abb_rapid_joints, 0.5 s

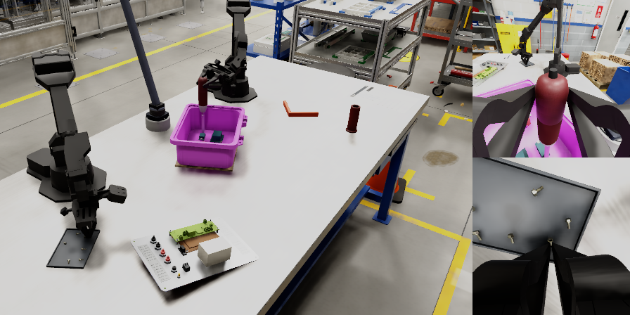R joints -31 2 131 1 46 -82, 312 -618 15, 2 0 -100, -77 64 -1, 2. L joints 53 -1 122 100 48 60, 208 28 227, -19 -95 -24, -98 20 0, 35. Camera 1162 -1195 852, -47 72 -52, 83 56 3
T_ROB_R: MoveAbsJ [-30.8,2.4,131.1,0.8,45.7,-81.7], vmax, fine, tool0;
T_ROB_R: g_MoveTo 1.8;
T_ROB_L: MoveAbsJ [52.9,-1.1,122.0,99.7,47.6,60.4], vmax, fine, tool0;
T_ROB_L: g_MoveTo 35.0;

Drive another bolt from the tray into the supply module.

T_ROB_R: g_MoveTo 0.0;
T_ROB_L: g_MoveTo 24.9;
